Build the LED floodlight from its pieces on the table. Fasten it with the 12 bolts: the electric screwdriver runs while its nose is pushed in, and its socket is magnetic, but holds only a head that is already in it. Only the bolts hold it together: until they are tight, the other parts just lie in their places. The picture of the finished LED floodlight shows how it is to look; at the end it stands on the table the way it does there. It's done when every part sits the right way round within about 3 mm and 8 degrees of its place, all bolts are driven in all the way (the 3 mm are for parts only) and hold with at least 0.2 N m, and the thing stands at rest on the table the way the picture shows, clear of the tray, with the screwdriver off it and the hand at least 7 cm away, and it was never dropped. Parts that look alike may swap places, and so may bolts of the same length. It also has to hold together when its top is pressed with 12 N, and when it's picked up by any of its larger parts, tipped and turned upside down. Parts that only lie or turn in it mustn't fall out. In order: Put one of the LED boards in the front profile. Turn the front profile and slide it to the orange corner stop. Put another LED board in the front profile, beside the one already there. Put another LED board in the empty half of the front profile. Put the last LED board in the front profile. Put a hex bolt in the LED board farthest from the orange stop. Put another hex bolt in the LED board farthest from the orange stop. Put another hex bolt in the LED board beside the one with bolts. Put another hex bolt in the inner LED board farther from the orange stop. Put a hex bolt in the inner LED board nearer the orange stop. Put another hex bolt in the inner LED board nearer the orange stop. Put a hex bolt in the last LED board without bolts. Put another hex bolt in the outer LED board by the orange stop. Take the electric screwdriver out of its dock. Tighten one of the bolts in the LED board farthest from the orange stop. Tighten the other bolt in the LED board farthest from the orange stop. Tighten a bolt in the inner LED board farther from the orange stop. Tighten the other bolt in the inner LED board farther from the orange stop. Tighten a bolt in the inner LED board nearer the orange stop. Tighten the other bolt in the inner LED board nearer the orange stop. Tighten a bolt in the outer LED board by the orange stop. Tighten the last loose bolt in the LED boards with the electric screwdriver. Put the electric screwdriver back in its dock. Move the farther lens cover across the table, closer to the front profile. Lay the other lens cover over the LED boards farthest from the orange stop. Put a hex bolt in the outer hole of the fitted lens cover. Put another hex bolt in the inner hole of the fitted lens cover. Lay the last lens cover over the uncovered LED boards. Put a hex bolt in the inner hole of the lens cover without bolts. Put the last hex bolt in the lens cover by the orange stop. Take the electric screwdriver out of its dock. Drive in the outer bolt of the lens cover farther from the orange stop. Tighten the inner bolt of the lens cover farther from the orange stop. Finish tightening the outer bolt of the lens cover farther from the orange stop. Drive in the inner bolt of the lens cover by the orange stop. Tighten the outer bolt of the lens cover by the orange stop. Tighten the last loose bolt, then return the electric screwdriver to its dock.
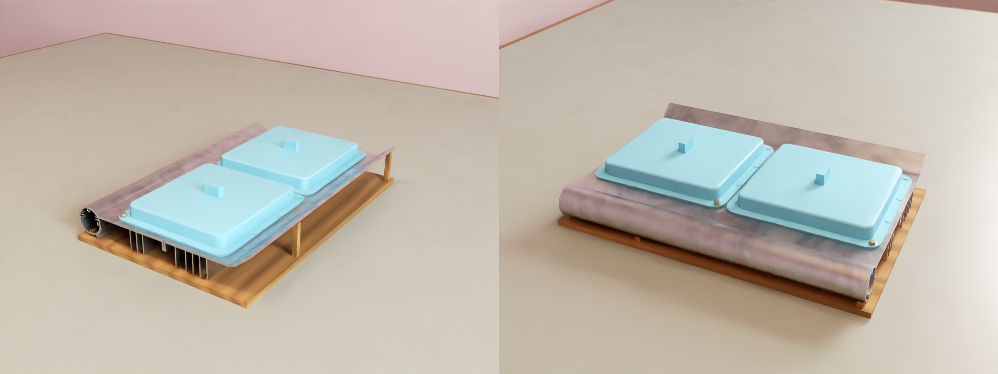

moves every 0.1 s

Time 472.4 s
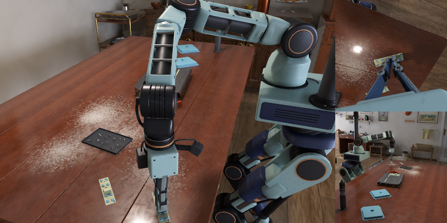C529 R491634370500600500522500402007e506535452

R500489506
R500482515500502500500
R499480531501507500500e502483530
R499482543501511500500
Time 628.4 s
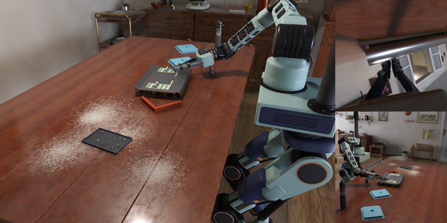C529 R511626584406528482519500402006e617546547

hold
hold
hold
hold
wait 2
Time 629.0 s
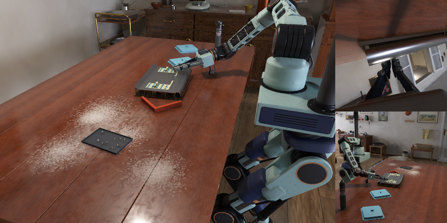C529 R511626584406528482519500402006e617546547

hold
hold
hold
hold
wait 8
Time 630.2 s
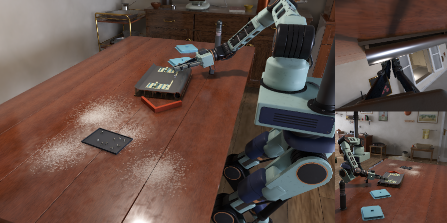C529 R511626584406528482519500402006e617546547

hold
hold
hold
hold
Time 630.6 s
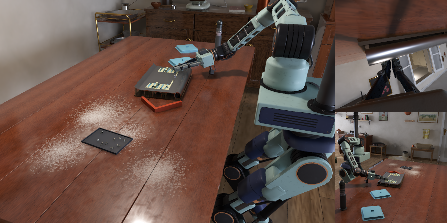C529 R511626584406528482519500402006e617546547

hold
hold
hold
hold
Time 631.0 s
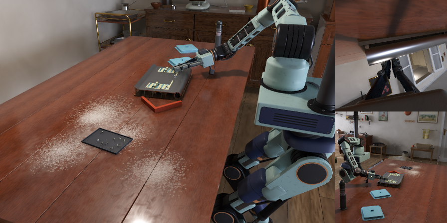C529 R511626584406528482519500402006e617546547

hold
hold
hold
hold
hold
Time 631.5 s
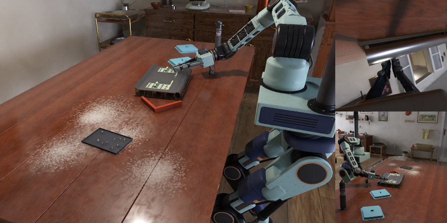C529 R511626584406528482519500402006e617546547

hold
hold
hold
hold
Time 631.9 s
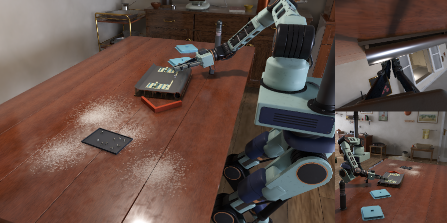C529 R511626584406528482519500402006e617546547

hold
hold
hold
hold
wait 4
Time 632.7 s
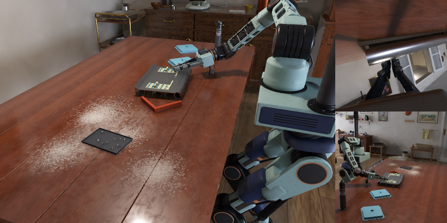C529 R511626584406528482519500402006e617546547

hold
hold
hold
hold
hold
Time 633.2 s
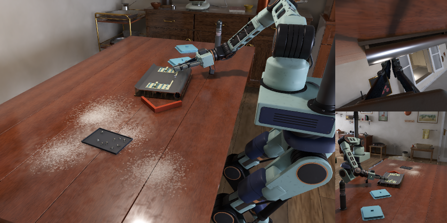C529 R511626584406528482519500402006e617546547

hold
hold
hold
hold
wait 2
